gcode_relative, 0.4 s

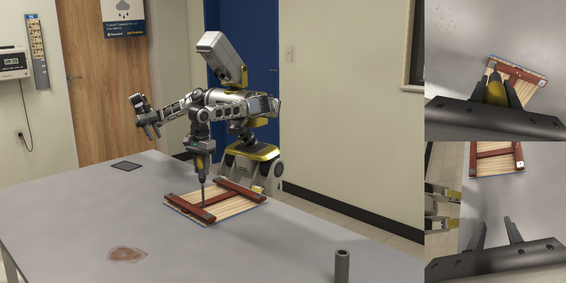R 380 -220 963, 0 57 -82, 100 0 0, 40. L 595 319 974, 1 0 -100, 0 -100 0, 34. Base. Camera 1628 1405 1529, -68 -68 -29, -69 72 -5

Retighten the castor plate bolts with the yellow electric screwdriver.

T1 G91 G1 X9.5 Y17.6 Z0.0 A0.1 B0.1 C2.7 S39.6
T2 G91 G1 X-15.5 Y26.9 Z0.1 A0.3 B0.2 C2.7 S0.0
M100 (base) -13.3 -0.2 5.0
